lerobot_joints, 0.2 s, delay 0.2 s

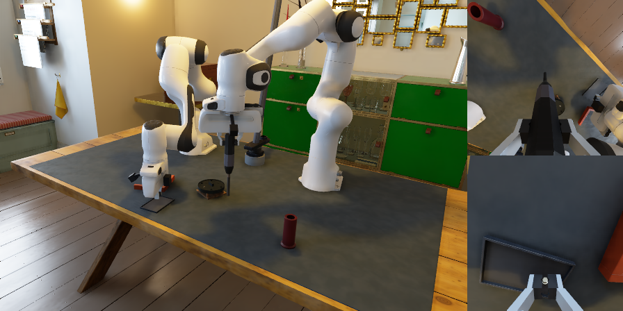R joints 35 36 -7 119 10 26 -99, 578 -99 29, -1 0 -100, -88 -47 0, 6. L joints 44 -6 -25 132 -3 54 62, 530 196 291, 0 -1 -100, 64 -77 1, 32. Camera 1394 772 633, -79 -51 -35, -55 83 3
{"right_j1.pos": 34.6, "right_j2.pos": 35.5, "right_j3.pos": -7.3, "right_j4.pos": 118.6, "right_j5.pos": 10.2, "right_j6.pos": 26.5, "right_j7.pos": -98.7, "right_grip.pos": 8, "left_j1.pos": 44.4, "left_j2.pos": -6.3, "left_j3.pos": -24.7, "left_j4.pos": 131.7, "left_j5.pos": -3.1, "left_j6.pos": 54.2, "left_j7.pos": 61.5, "left_grip.pos": 40}

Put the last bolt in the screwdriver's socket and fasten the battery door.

{"right_j1.pos": 37.4, "right_j2.pos": 37.7, "right_j3.pos": -10.6, "right_j4.pos": 116.3, "right_j5.pos": 14.4, "right_j6.pos": 27.0, "right_j7.pos": -82.2, "right_grip.pos": 0, "left_j1.pos": 44.4, "left_j2.pos": -6.4, "left_j3.pos": -24.8, "left_j4.pos": 131.5, "left_j5.pos": -2.9, "left_j6.pos": 54.5, "left_j7.pos": 61.4, "left_grip.pos": 0}
